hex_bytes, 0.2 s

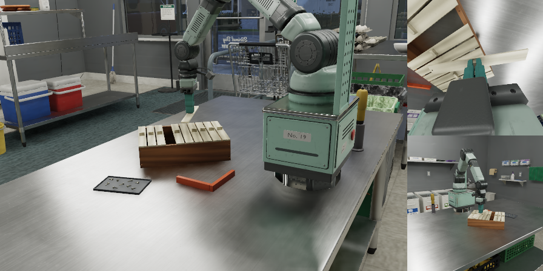R -62 375 1470, 1 100 0, 15 0 99, 7. Camera 513, -1 31 95, 100 3 0

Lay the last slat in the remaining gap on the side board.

9305FC7F97F57FD683FFF
